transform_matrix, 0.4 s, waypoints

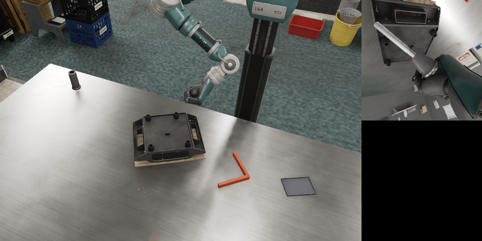R 506 -200 247, 25 -95 -20, 56 31 -77, 0, tips 36 63 103, 19 34 73, 5 33 72, -9 28 68, -21 28 67. Base. Camera 1330 145 1010, -65 -27 -71, -39 92 1
matrix: -0.789 0.560 0.253 0.506 -0.082 0.312 -0.947 -0.200 -0.609 -0.768 -0.201 0.247; gripper: 0.000; thumb: 0.036 0.063 0.103; index: 0.019 0.034 0.073; middle: 0.005 0.033 0.072; ring: -0.009 0.028 0.068; little: -0.021 0.028 0.067
base: 0.000 0.000 0.000

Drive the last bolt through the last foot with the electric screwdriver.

matrix: -0.585 0.741 0.330 0.487 -0.050 0.373 -0.926 -0.212 -0.809 -0.559 -0.181 0.249; thumb: 0.034 0.065 0.102; index: 0.021 0.043 0.055; middle: 0.005 0.042 0.056; ring: -0.010 0.041 0.055; little: -0.022 0.041 0.047
